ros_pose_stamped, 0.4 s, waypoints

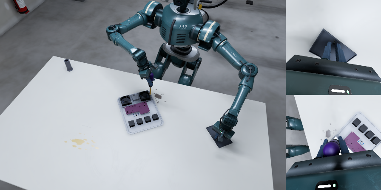R 428 47 197, -13 38 -91, 95 31 0, 32. L 448 553 23, 0 0 -100, -16 -99 0, 16. Base. Camera 1160 492 1136, -51 -36 -78, -58 82 0
right_pose: {position: {x: 0.4281, y: 0.0468, z: 0.1975}, orientation: {x: -0.576, y: -0.791, z: -0.120, w: 0.168}}
right_gripper: {position: 0.0322}
left_pose: {position: {x: 0.4480, y: 0.5529, z: 0.0229}, orientation: {x: -0.997, y: 0.079, z: 0.002, w: 0.000}}
left_gripper: {position: 0.0156}
base: {forward: 0.0000, left: 0.0000, turn_left: 0.000}

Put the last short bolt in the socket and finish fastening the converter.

right_pose: {position: {x: 0.4282, y: 0.0471, z: 0.2043}, orientation: {x: -0.576, y: -0.791, z: -0.120, w: 0.168}}
right_gripper: {position: 0.0000}
left_pose: {position: {x: 0.4465, y: 0.5501, z: 0.0220}, orientation: {x: -0.997, y: 0.082, z: -0.002, w: 0.002}}
base: {forward: -0.0005, left: -0.0006, turn_left: 0.000}
